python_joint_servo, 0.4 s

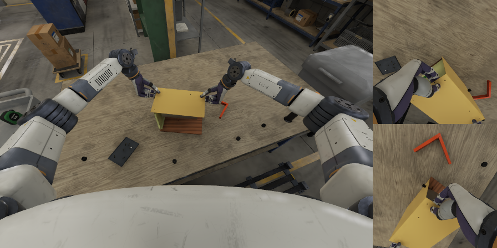R joints 66 36 -76 79 -91 66 -47, 615 -88 196, 11 89 -45, -4 -45 -89, 0, tips 14 41 123, 18 51 125, 6 51 124, -10 43 56, -22 42 51. L joints 63 33 -61 67 82 -85 111, 635 154 206, -8 -83 -55, -7 -54 84, 1, tips 15 -38 124, 24 -54 125, 6 -54 125, -10 -43 56, -22 -42 51. Torso joints 781. Base. Head 0 58. Camera 119 -1 718, 53 0 -85, 0 -100 0
right.servo_j([1.147, 0.626, -1.326, 1.382, -1.584, 1.160, -0.812])
right.gripper.move(0.000)
right.move_thumb(0.014, 0.041, 0.123)
right.move_index(0.018, 0.051, 0.125)
right.move_middle(0.006, 0.051, 0.124)
right.move_ring(-0.010, 0.043, 0.056)
right.move_little(-0.022, 0.042, 0.051)
left.servo_j([1.092, 0.569, -1.062, 1.166, 1.431, -1.475, 1.937])
left.gripper.move(0.001)
left.move_thumb(0.015, -0.038, 0.124)
left.move_index(0.024, -0.054, 0.125)
left.move_middle(0.006, -0.054, 0.125)
left.move_ring(-0.010, -0.043, 0.056)
left.move_little(-0.022, -0.042, 0.051)
torso.move(0.781)
base.move(0.000, 0.000, 0.000)
head.move(-0.001, 1.011)

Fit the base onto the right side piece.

right.servo_j([1.150, 0.622, -1.331, 1.377, -1.587, 1.169, -0.809])
right.move_thumb(0.017, 0.072, 0.107)
right.move_index(0.019, 0.037, 0.119)
right.move_middle(0.004, 0.027, 0.105)
left.servo_j([1.106, 0.586, -1.056, 1.123, 1.446, -1.488, 1.884])
left.gripper.move(0.030)
left.move_thumb(0.015, -0.025, 0.124)
left.move_index(0.024, -0.070, 0.125)
left.move_middle(0.006, -0.070, 0.125)
left.move_ring(-0.010, -0.041, 0.061)
left.move_little(-0.021, -0.039, 0.057)
